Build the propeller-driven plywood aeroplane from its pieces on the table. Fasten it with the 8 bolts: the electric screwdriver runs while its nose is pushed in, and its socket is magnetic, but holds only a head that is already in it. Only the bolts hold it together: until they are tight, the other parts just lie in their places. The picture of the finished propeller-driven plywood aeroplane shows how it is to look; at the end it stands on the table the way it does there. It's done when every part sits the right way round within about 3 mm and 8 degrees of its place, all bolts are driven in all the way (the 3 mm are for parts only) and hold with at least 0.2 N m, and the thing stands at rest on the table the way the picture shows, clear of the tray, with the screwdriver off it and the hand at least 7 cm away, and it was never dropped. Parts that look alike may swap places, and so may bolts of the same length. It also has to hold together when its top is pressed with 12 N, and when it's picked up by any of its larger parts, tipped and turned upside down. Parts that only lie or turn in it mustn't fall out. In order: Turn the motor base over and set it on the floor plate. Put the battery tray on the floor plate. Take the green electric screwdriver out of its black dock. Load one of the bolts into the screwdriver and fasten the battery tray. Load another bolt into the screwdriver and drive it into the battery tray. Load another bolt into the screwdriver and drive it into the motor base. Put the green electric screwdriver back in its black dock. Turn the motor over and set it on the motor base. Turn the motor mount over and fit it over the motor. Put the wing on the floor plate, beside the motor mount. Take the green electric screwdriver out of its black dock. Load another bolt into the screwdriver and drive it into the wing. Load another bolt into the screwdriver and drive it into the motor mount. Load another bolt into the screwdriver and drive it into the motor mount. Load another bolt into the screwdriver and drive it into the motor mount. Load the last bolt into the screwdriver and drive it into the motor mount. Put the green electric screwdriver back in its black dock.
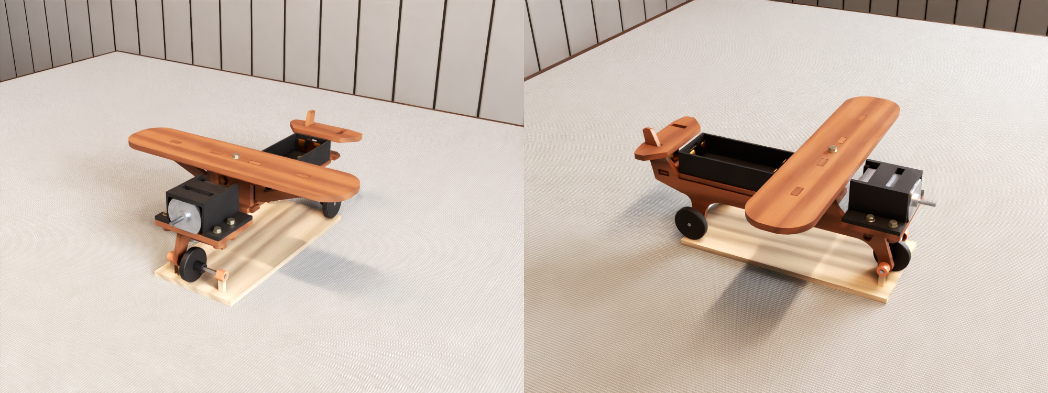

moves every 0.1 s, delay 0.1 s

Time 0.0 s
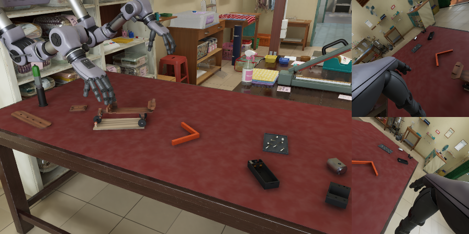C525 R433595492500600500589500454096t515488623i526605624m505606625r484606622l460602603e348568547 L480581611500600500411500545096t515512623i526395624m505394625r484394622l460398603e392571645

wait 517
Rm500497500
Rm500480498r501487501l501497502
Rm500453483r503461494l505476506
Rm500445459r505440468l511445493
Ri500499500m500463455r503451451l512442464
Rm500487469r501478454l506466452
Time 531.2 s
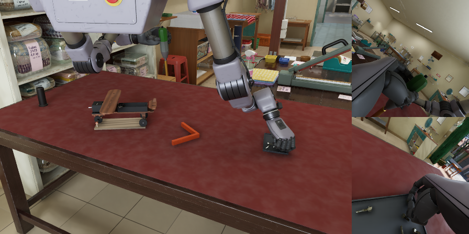C525 R604658502501600500553500415000t515540607i521552609m505544568r488541561l473538555e544575465 L486558567553511416416518449027t515475624i522433626m505433625r488434622l469438609e420569517

R498501501 Lr500505498
R498498501 Lr500505498
R498495501 Lr500505498
R500491500 Lr499504499
R501484500t501503499 Lr499504499
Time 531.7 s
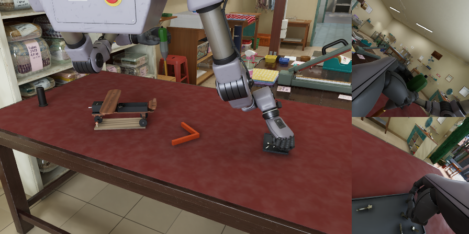C525 R603656502500600500553500415000t515540608i521552609m505544568r488541561l473538555e544575464 L486558567553511416416518449027t515475624i522433626m505433625r488434622l469438609e420569517

R501480500 Lr499504499
R500485500 Lr499504499
Lr499504499
Lr499505499
Lr499505499
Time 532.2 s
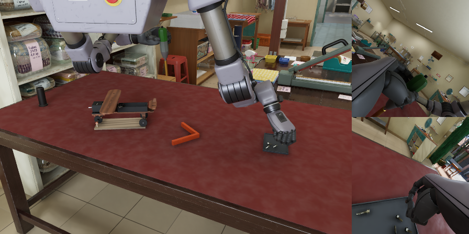C525 R604650502500600500553500415000t515540608i521552610m505544568r488541561l473538555e545575460 L486558567553511416416518449027t515475624i522433626m505433625r488434622l469438609e420569517

Lr499505499
Lr499505499
Lr499505498
Lr499505498
Ri500496497 Lr499505498
Lr499504499
Lr499504499
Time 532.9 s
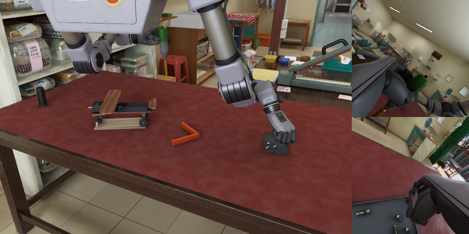C525 R603650502500600500553500415000t515540608i521552609m505544568r488541561l473538555e545575461 L486558567553511416416518449027t515475624i522433626m505433625r488434622l469438609e420569517

Lr499504499
Lt505467488r499504499
Lr499504499
Lr499504499
Lr499504499
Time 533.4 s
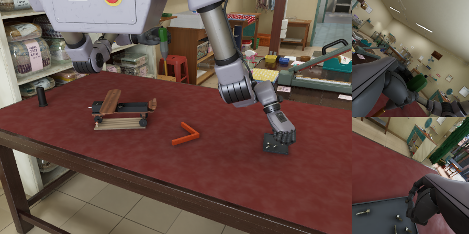C525 R603650502500600500553500415000t515540608i521552609m505544568r488541561l473538555e545575461 L486558567553511416416518449027t516475624i522433626m505433625r488434622l469438609e420569517

Lr499504499
Lr499504499
Lr499504499
Lr499504499
Lr499504499
Lt504467488r499504499
Lr499504499
Lr499504499
Lr499504499
R495498503502497501500 Lr499504499
R487495508504493503500 Lr499504499
R475492515508487504500 Lr499504499
R466488522511482506500 Lr499504499
R460486525513479507500 Lr499504499
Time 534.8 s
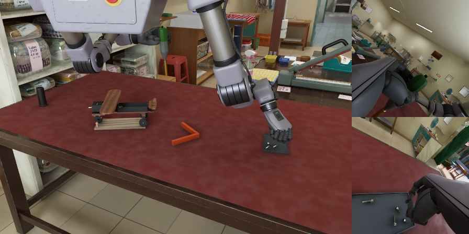C525 R598648505497600506561506421000t515540608i521552609m505544568r488541561l473538555e543576456 L486558567553511416416518449027t516476624i522433626m505433625r488434622l469438609e420569517

R459484526514478508500 Lt503467488r499504499
R458485526515477508500 Lr499504499
R459487527515477508500 Lr499504499
R458487528515476508500 Lr499504499
R458486528515476508500 Li499520493r499504499
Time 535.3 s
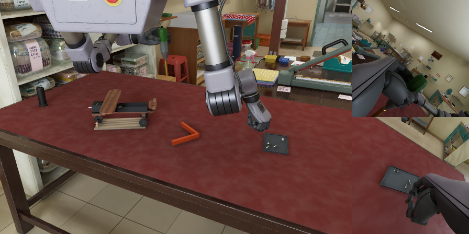C525 R575640520476594526584533458000t515540608i521552609m505544568r488541561l473538555e531578443 L486558567553511416416518449027t515476624i522433626m505433625r488434622l469438609e420569517

R458485528515477508500 Li499520493r499504499
R459486527515477508500 Li499520493r499505499
R459485528515477508500 Lr499505499
R459486528515477508500 Lr499505499
R458487528515477508500 Lr499505499
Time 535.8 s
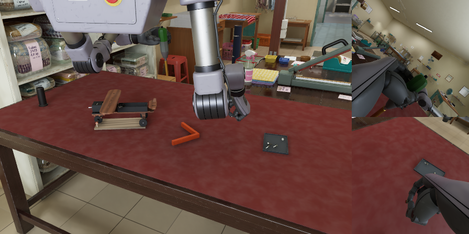C525 R555633533454583533587548499000t515540608i521552609m505544568r488541561l473538555e524579440 L486558567553511416416518449027t515476624i522433626m505433625r488434622l469438609e420569517

R458487527515477508500 Lr499505498
R458487527514477508500 Lr499505498
R458487528514476508500 Lr499505498
R459486530515477508500 Lr499504499
R458486532515477508500 Lt505467488r499504499
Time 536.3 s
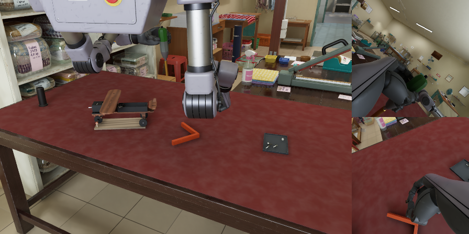C525 R530625548430566527569553550000t515540608i521552609m505544568r488541561l473538555e517580446 L486558567553511416416518449027t515476624i522433626m505433625r488434622l469438609e420569517

R457487531515477508500 Lr499504499
R457487530514476508500 Lr499504499
R457486530514476508500 Li499520493r499504499
R457486531514477508500 Li499520493r499504499
R458486530514478508500 Li499520493r499504499
